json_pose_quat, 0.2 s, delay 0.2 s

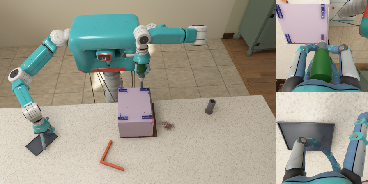R 517 -343 33, 0 0 -100, -14 99 0, 9, tips 0 -11 111, 97 0 108, 0 11 111, -95 0 110. L 334 201 315, 2 0 -100, -71 -71 -2, 27, tips 0 23 122, 21 0 123, 0 -18 122, -21 0 122. Base. Camera 1139 148 1088, -65 2 -76, 5 100 -1
{"right": {"position": [0.517, -0.343, 0.033], "rotation": [0.001, -0.072, 0.997, 0.001], "gripper": 0.009, "thumb": [0.000, -0.011, 0.111], "index": [0.097, 0.000, 0.108], "middle": [0.000, 0.011, 0.111], "ring": [-0.095, 0.000, 0.110]}, "left": {"position": [0.334, 0.201, 0.315], "rotation": [0.005, -0.924, 0.383, -0.007], "gripper": 0.027, "thumb": [0.000, 0.023, 0.122], "index": [0.021, 0.000, 0.123], "middle": [0.000, -0.018, 0.122], "ring": [-0.021, 0.000, 0.122]}, "base": [0.000, 0.000, 0.000]}

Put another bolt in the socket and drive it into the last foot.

{"right": {"ring": [-0.096, 0.000, 0.109]}, "left": {"position": [0.333, 0.201, 0.311], "rotation": [0.004, -0.924, 0.383, -0.005], "gripper": 0.012, "thumb": [0.000, -0.001, 0.109], "index": [-0.019, -0.004, 0.093], "middle": [0.002, 0.018, 0.092], "ring": [0.016, -0.004, 0.094]}}
